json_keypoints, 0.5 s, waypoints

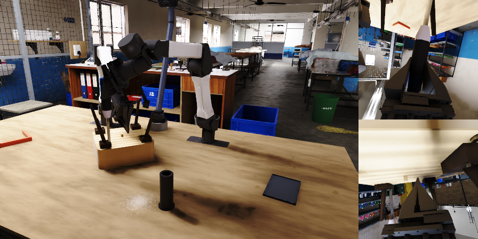R 323 26 859, 34 65 -68, -89 46 0, 0. L 455 36 1031, 25 -85 -45, 96 28 1, 33. Camera 1135 604 1220, -88 -37 -30, -39 92 2
{"right": {"points": [282.1, -51.9, 940.4, 331.9, 21.4, 858.9, 314.2, 30.7, 858.9]}, "left": {"points": [424.6, 138.7, 1085.2, 480.5, 43.7, 1030.8, 429.6, 28.7, 1030.5]}}

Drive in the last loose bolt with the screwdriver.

{"right": {"points": [282.0, -52.0, 940.3, 331.9, 21.4, 859.0, 314.2, 30.7, 859.0]}, "left": {"points": [424.6, 139.8, 1084.9, 475.5, 43.1, 1030.8, 434.1, 31.0, 1030.6]}}
